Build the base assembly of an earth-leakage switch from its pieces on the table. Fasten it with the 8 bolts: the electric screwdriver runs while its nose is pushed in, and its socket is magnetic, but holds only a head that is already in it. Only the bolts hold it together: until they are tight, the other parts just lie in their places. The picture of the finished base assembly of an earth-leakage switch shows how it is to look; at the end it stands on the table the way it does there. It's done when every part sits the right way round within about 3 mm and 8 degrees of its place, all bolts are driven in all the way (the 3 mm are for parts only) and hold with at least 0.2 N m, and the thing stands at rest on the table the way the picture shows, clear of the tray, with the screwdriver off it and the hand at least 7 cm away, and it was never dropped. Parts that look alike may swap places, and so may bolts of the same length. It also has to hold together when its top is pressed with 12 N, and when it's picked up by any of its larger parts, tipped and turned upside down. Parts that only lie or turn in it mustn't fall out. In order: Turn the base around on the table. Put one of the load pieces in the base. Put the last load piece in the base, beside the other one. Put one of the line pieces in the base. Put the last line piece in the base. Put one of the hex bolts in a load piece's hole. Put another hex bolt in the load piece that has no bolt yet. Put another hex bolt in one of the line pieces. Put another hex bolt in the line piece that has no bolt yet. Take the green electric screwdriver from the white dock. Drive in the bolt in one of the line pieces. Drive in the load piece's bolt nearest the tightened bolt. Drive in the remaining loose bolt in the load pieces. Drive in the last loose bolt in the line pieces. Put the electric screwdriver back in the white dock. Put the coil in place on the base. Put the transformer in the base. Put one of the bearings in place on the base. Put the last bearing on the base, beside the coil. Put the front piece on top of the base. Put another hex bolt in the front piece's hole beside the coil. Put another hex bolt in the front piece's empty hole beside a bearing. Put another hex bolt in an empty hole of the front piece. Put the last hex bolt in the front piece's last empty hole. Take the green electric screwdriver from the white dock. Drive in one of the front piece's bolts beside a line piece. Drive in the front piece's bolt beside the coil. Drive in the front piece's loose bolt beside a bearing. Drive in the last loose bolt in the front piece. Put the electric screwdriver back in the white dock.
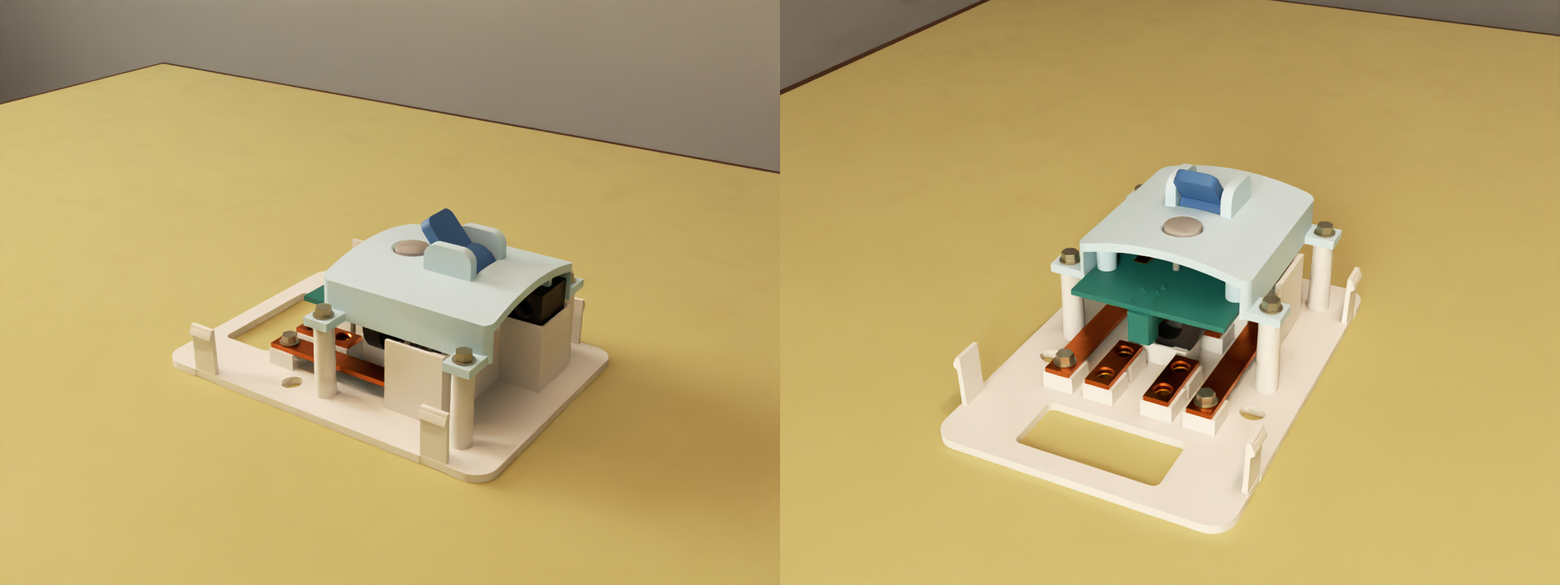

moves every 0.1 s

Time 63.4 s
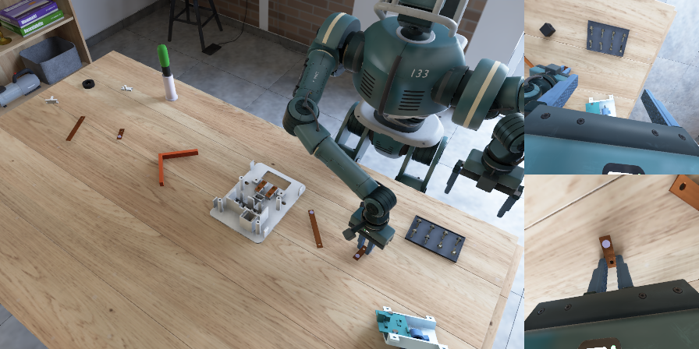C548 R574756409501600500429501570016e526681463 L625692401500600500582500443110e696632423

hold
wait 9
R501500500
R501499500
R501497500
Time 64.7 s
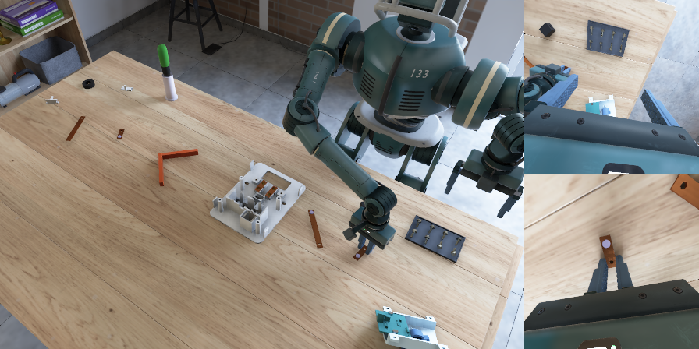C548 R574756409501600500428501570016e526681463 L625692401500600500582500443110e696633423

R499491500
R498484501
R493477503499500499500
R487473506499499498500
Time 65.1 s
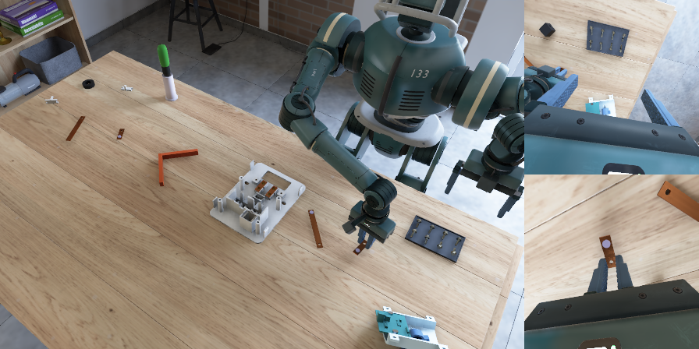C548 R572748409502600499428502570016e524678464 L625692401500600500582500443110e696632423

R478473510498498497500
R472475514497498496500
R465479518497498495500
R460482520497498495500
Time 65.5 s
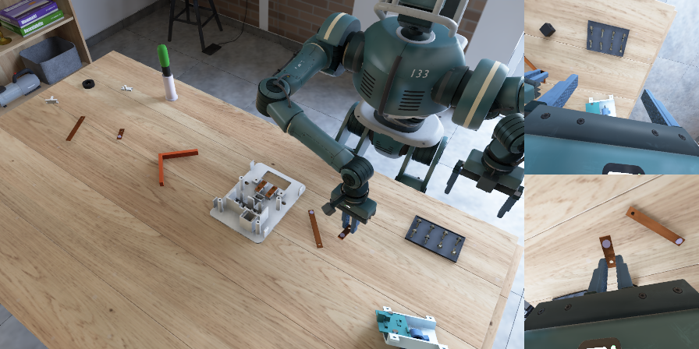C548 R559738416508600494427510567016e508672472 L625692401500600500582500443110e696633423

R457486521496497495500
R457489521496497494500
R457491520496497494500e464497542
R456492520496497495500
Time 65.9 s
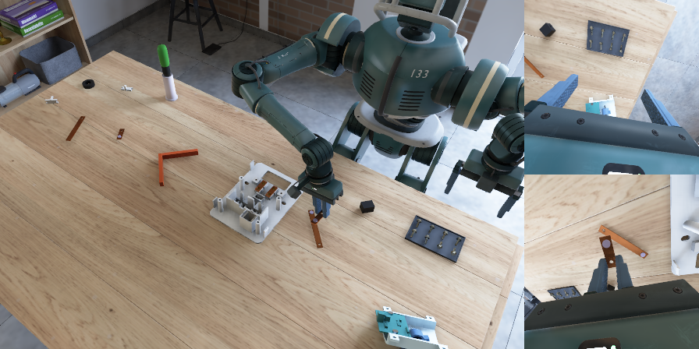C548 R541733424517598488425520563016e491670489 L625692401500600500582500443110e696633423

R456493521496497495500
R456494521496498494500
R456496521496498494500
R456497521496497495500
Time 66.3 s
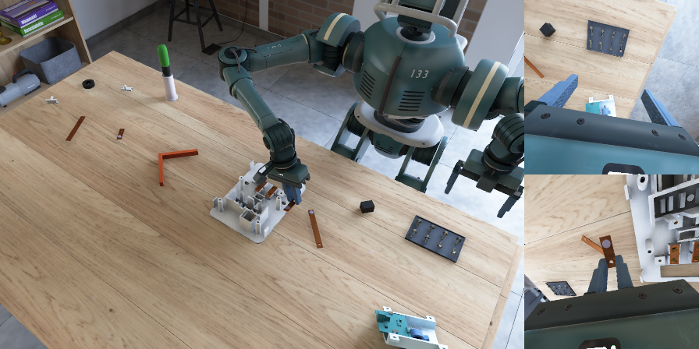C548 R522731433525595483425530559016e480671508 L625692401500600500582500443110e696633423

R457500521495497495500
R457504520495497495500
R462508518496498496500
R469511516497498497500
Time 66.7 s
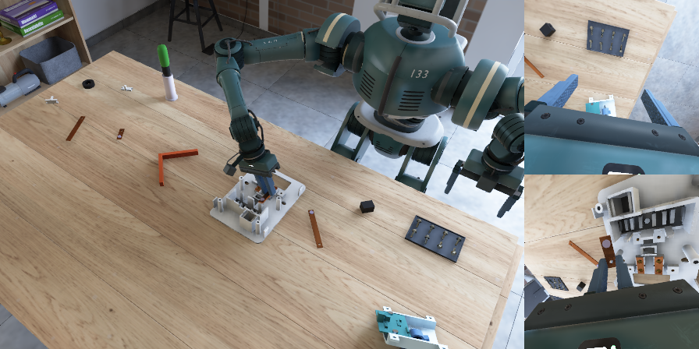C548 R505733441532592478425539553016e476674525 L625692401500600500582500443110e696633423

R477512511498499497500
R485513507
R492511503499500500500
R497507501
